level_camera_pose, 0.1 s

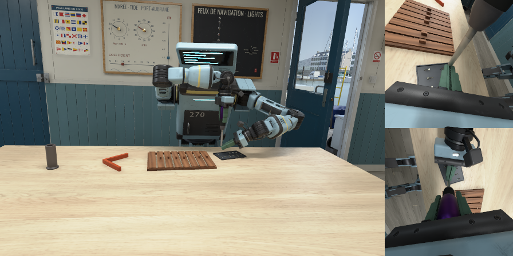R 164 241 1222, -1 100 0, 32 0 -95, 34. L 178 388 1224, -85 52 9, 3 -13 99, 2. Base. Camera 1194, 1 23 97, 100 -4 0
R541560555499600500532500405034 L545597556415552509503487599002 B500500500

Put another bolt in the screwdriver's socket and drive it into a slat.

R541560556499600500532500405000 L545597556415552503503498600000
